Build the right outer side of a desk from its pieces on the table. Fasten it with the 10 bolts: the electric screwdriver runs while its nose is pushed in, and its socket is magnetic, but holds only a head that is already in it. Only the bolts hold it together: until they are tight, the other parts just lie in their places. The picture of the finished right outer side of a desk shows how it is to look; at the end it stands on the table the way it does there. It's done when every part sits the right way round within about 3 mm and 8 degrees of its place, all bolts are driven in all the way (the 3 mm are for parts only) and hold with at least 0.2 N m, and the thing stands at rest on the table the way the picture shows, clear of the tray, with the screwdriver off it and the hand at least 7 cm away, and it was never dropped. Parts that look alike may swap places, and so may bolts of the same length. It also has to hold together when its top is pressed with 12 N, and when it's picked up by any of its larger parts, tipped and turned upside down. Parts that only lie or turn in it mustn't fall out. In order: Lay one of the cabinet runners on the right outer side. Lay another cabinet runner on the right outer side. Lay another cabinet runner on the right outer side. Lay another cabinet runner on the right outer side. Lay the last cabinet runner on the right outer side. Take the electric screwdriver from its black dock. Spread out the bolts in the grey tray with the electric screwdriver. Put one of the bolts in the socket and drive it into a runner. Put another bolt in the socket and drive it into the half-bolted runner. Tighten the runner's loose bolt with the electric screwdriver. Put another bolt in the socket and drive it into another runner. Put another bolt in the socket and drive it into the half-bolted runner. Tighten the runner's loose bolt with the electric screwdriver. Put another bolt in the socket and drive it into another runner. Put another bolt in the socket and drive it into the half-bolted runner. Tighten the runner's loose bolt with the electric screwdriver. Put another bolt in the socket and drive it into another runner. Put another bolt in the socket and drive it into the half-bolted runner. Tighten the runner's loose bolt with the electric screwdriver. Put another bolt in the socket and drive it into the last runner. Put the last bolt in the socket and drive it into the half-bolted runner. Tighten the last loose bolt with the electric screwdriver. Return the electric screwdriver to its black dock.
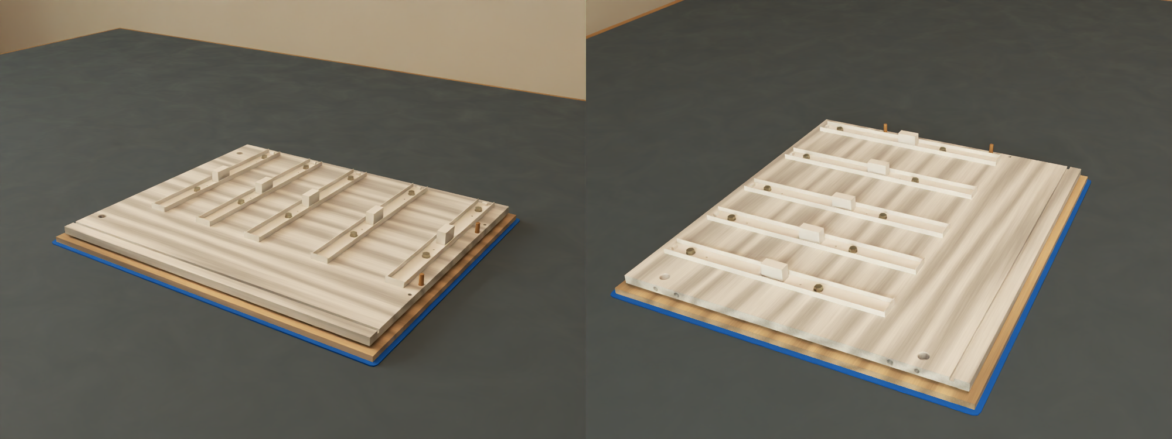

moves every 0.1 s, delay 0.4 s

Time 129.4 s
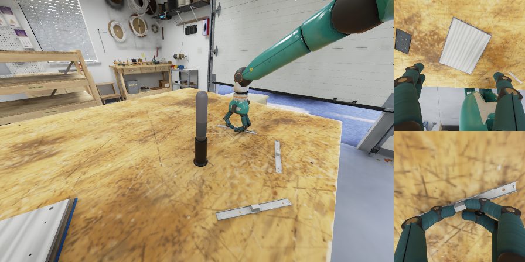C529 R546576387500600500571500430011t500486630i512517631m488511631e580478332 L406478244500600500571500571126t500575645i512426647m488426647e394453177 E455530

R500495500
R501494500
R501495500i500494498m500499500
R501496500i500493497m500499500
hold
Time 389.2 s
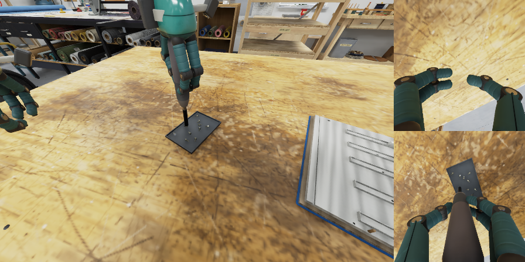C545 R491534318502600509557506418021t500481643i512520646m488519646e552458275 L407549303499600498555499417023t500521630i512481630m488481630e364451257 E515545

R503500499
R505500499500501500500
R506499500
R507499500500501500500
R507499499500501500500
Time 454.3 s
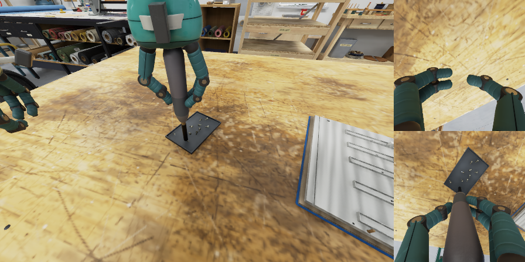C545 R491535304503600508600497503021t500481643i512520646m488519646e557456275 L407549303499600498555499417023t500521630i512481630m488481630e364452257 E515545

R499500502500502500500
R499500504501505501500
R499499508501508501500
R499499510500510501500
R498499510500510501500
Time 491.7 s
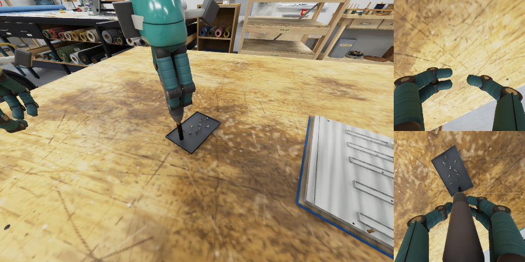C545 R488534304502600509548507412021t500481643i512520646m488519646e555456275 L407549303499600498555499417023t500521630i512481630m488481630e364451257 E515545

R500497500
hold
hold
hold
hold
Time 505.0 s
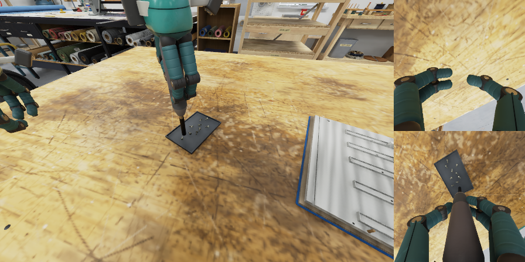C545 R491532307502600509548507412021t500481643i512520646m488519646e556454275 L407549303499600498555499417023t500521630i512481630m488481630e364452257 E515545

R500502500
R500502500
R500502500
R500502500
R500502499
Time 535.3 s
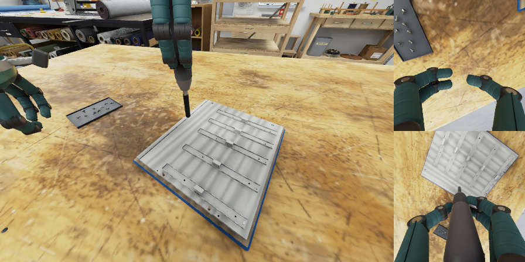C545 R493516309501600509499509400021t500481643i512520646m488519646e560445276 L415548303499600498557499418022t500520630i512481630m488481630e365454262 E515545

L492509535501459501500
L493509536501458500500t500498500i500502500m500502500
L493509536501458500500t500499500
L493508535501458501500t500499500
L493508535501458501500t500499500i500501500m500501500
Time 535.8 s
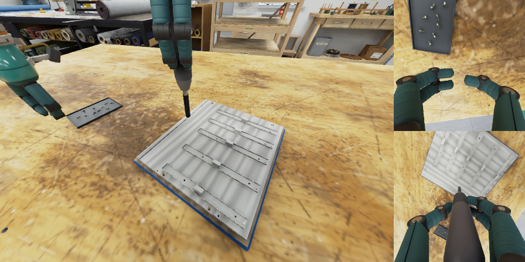C545 R493516309501600509499509400021t500481643i512520646m488519646e560445276 L412551316499600498590500457016t500516628i512483629m488483629e367459266 E515545

L494509535501459500500t500498500i500502500m500502500
L495510533501461500500
L496509528501466501500t500498500i500502500m500502500
L497508521501475501500m500502500e512508512
L498509512501486500500t500498500i500502500
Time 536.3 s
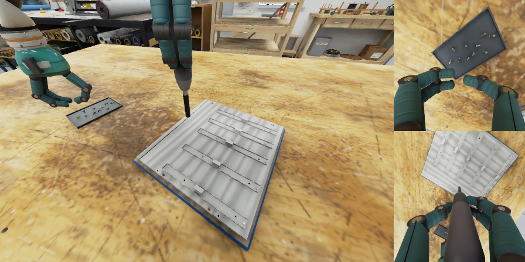C545 R493516309502600509499509400021t500481643i512520646m488519646e560444276 L408556335500600498594500533013t500515628i512485629m488485629e372469275 E515545

L499511505501494500500m500502500
L500511501t500498499i500502500
L500508500t500498499m500502500
L500505501i500502500
L500502501t500502502i500500501m500499501
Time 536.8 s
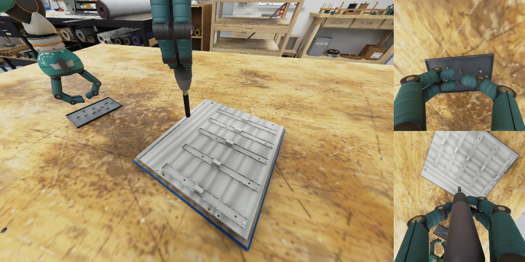C545 R493516309501600509499509400021t500481643i512520646m488519646e560444276 L407561346501600499569500572007t500512628i512488629m488488629e379476282 E515545

Li500499501m500499501
Li500499501
hold
hold
hold
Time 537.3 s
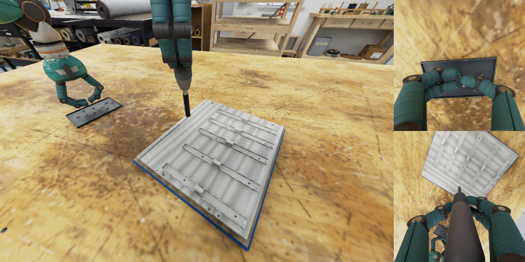C545 R493515309501600509499509400021t500481643i512520646m488519646e560444276 L407564346501600499569500572005t500511628i512489630m488489630e380478282 E515545

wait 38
L500501500
L500504500500499500500
L499509500500497500500
L498511500500497500500
L498511500500498500500
L499509500
L500506500
hold
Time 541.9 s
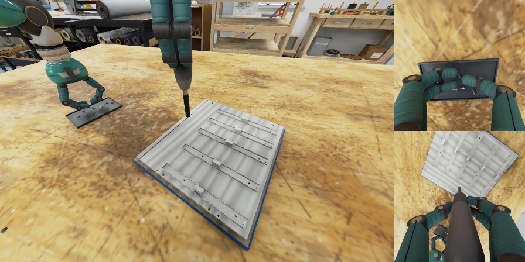C545 R493515309501600509499509400021t500481643i512520646m488519646e560444276 L406566347501600500567500574007t500513629i512489630m488489630e380479282 E515545

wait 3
Li500499501
Lm500499501
hold
hold
L500500500t500501501
L500499500t500496501i500504501m500504501
Lt500495500m500505500
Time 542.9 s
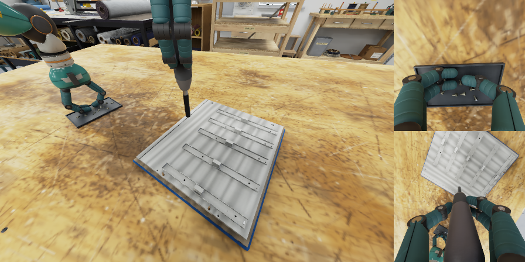C545 R493516309501600509499509400021t500481643i512520646m488519646e560444276 L406569347501600500567500575007t500512629i512489630m488489630e381481283 E515545

Lt500495500i500505500m500505500
Lt500496500i500505500m500505500
Lt500499499i500502499m500502499
Lt500497498i500503498m500503498
Lt500497498i500503498m500503498
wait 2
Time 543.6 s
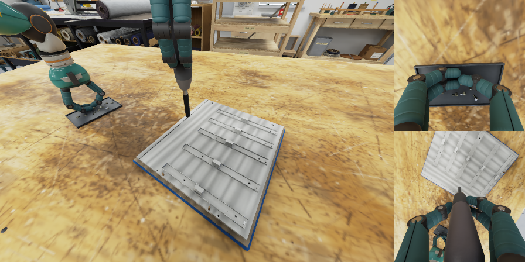C545 R493515309501600509499509400021t500481643i512520646m488519646e560444276 L406569347501600500567500575000t500507630i512495631m488495631e381481283 E515545

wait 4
L501499500
L501498500
L500497500
L500496500
L500494500
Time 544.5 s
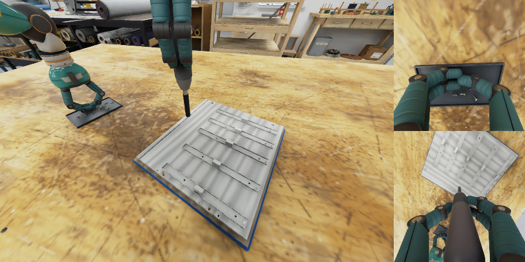C545 R493515309501600509499509400021t500481643i512520646m488519646e560444276 L406569347501600500567500575000t500506629i512496630m488496630e381481283 E515545

L500493500
L500494500
L499495500
hold
hold
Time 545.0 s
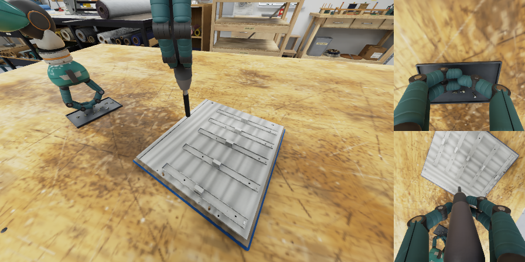C545 R493515309501600509499509400021t500481643i512520646m488519646e560444276 L406567347501600500566500575000t500506629i512496630m488496630e381480282 E515545

hold
hold
hold
hold
hold
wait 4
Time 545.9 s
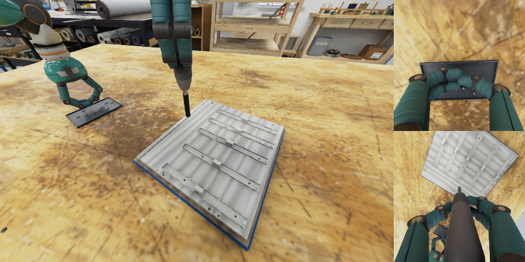C545 R493515309501600509499509400021t500481643i512520646m488519646e560444276 L406565347501600500567500575000t500506629i512496630m488496630e380479282 E515545

hold
hold
hold
hold
hold
hold
hold
hold
hold
hold
hold
Rm500483494
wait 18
R500496500 L500497499
R500491500 L500494499
R500480499 L502490499500500499500
R501469499 L507488498500500497500
R507462498498500501500m500483493 L515489494501499494500
R515461496496500501500 L522491490502499490500
R524466494494500502500 L527493489502500487500
R528473493493500502500 L528493489502500486500
R523483495494500501500 L530494487502499486500
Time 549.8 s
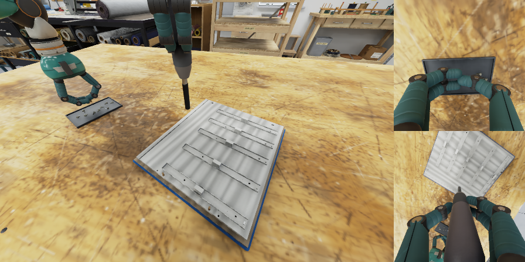C545 R493508309501600509499509400021t500481643i512520646m488519646e560440275 L407561346503600500566499575000t500506629i512496630m488496630e379477281 E515545

R513490498496500501500 L531493486502499486500
L530493485502500485500
R501498500 L530493485502500485500
L529493486502499486500
L529493487502499486500
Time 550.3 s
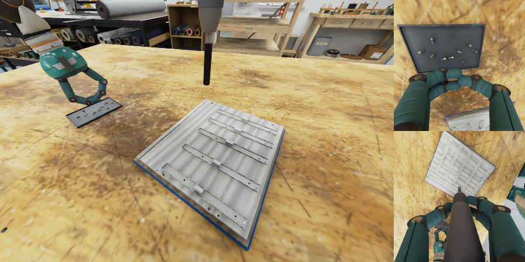C545 R504492306498600500499500400021t500481643i512520646m488519646e571434271 L422557341524597504563481575000t500505629i512496630m488496630e374475276 E515545

L529494488502500485500
L530494488502500485500
L531494487502500486500
L531494485502500486500
L531496485502499485500
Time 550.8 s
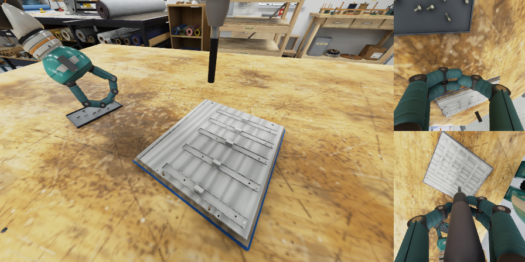C545 R505491306498600498499498400021t500481643i512520646m488519646e572434271 L438553333548587508555463575000t500505629i512496630m488496630e370475271 E515545

L531497485502499485500
L531497486502500486500
L531495487502500486500
L532495487502500486500
L533494487502499486500
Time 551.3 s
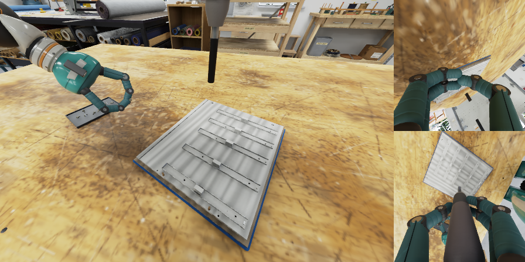C545 R505491306498600498499498400021t500481643i512520646m488519646e572434271 L455550326569571512542447573000t500505629i512496630m488496630e369481267 E515545

L533494487502499486500
L531493488502500486500
L530495486502500486500
L530495485502500485500
L531496486502500485500
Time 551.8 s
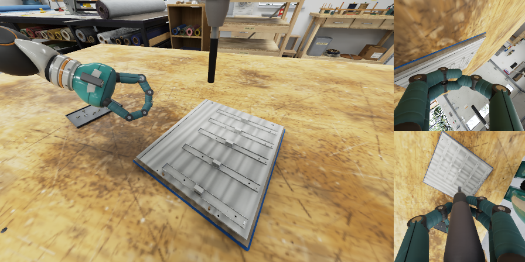C545 R505491306498600498499498400021t500481643i512520646m488519646e572434271 L473547319585551515527435571000t500505629i512496630m488496630e370493264 E515545

L531496487502500486500
L531495487502500486500
L529494487501499487500
L525496491501499490500
L519498495501500494500
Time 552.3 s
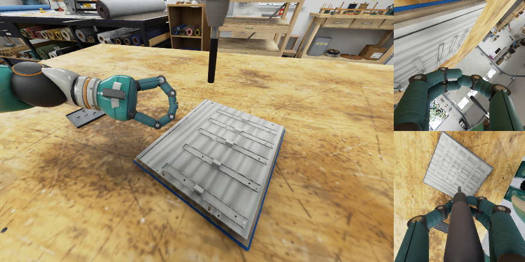C545 R505491306498600498499498400021t500481643i512520646m488519646e572434271 L490543312595526516508428569000t500505629i512496630m488496630e378512257 E515545

L514499498501500497500
L510500499500500499500
L506500500
L503500500
hold
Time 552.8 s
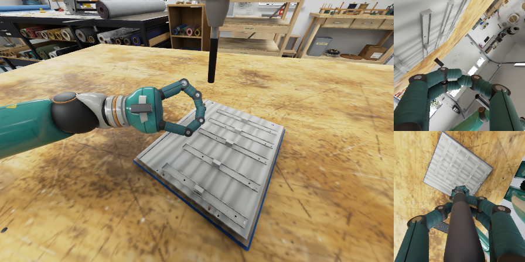C545 R505491306498600498499498400021t500481643i512520646m488519646e572434271 L504541307598506517493426567000t500505629i512496630m488496630e390527250 E515545

hold
hold
hold
hold
hold
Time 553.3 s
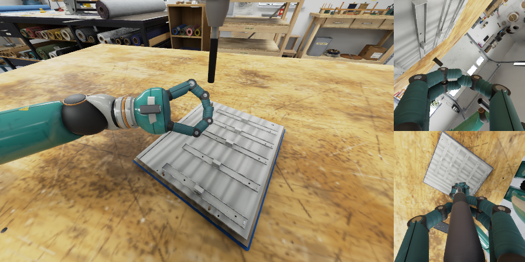C545 R505491306498600498499498400021t500481643i512520646m488519646e572434271 L507540307598505517492426567000t500505629i512496630m488496630e392528251 E515545

hold
hold
hold
hold
L501500500
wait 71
R500500500500498500500
R500502501500495500500
R501505502500490500500
R502510502499481500500
R503514502499477500500
R503514502499482500500
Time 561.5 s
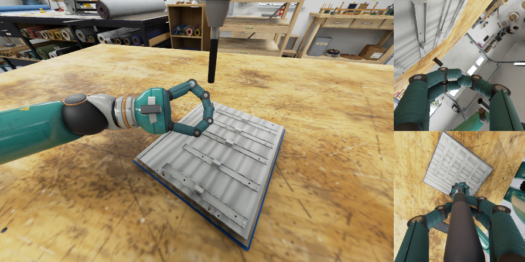C545 R505492306498600498501498400021t500481643i512520646m488519646e572434271 L507540307598505517492426567000t500505629i512496630m488496630e392528251 E515545

R502511501500489500500
R501509500500495500500
R500507500
R499505500
hold
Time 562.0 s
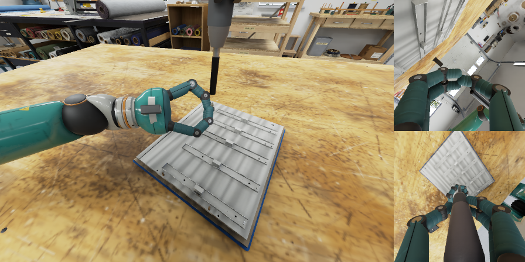C545 R506498307499600496531497405021t500481643i512520646m488519646e572439272 L507540307598505517492426567000t500505629i512496630m488496630e392528251 E515545

R500500500
hold
hold
hold
hold
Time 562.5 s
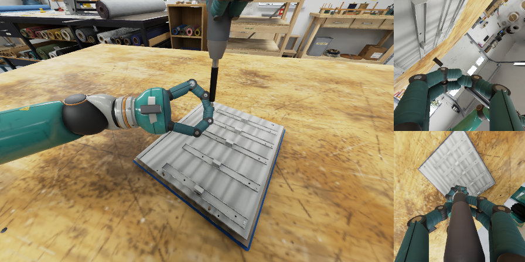C545 R506501307499600496534497406021t500481643i512520646m488519646e572441273 L507540307598505517492426567000t500505629i512496630m488496630e392528251 E515545

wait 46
R500500500
R500502499
R500502499
R500502500
hold
R500501500
hold
R500500500
hold
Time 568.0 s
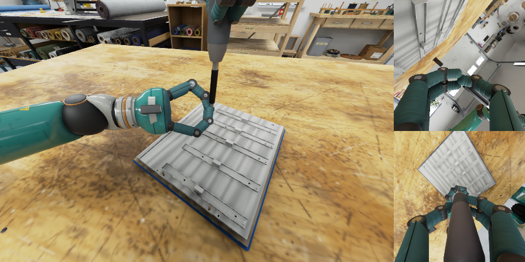C545 R506502307499600496533497406021t500481643i512520646m488519646e572442273 L507540307598505517492426567000t500505629i512496630m488496630e392528251 E515545

R500500499
hold
R500500499
R500500500 L500499500
hold
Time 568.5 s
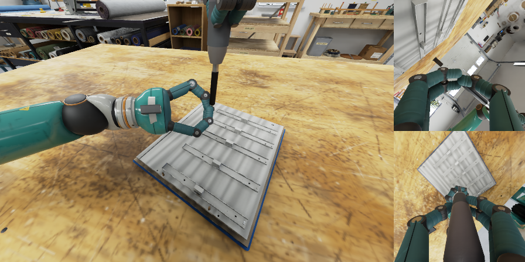C545 R506503307499600496534497406021t500481643i512520646m488519646e572442273 L507540307598505517492426567000t500505629i512496630m488496630e392528251 E515545

R499500501
R499500501
hold
R499500500
hold
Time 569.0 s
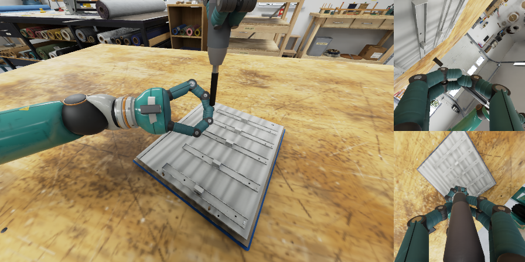C545 R506503307499600496533497406021t500481643i512520646m488519646e572443273 L507540307598505517492426567000t500505628i512496630m488496630e392528251 E515545

R500500499
hold
R501500500
hold
R500501501
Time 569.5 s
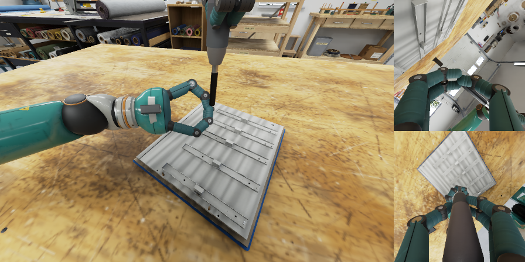C545 R506503307499600496534497406021t500481643i512520646m488519646e572443273 L507540307598505517492426567000t500505628i512496630m488496630e392528251 E515545

hold
R500500500
R500498500
R500495500
R500493499
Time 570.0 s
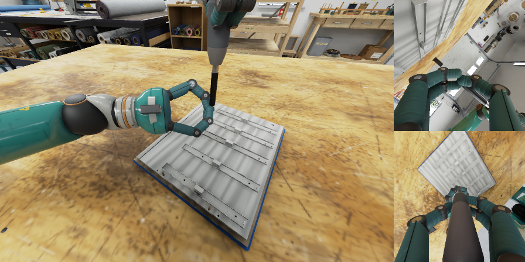C545 R506503307499600496534497406021t500481643i512520646m488519646e572443273 L507540307598505517492426567000t500505628i512496630m488496630e392528251 E515545

R500491499
R500492499
Lt500498499
Li500502499
L500501500
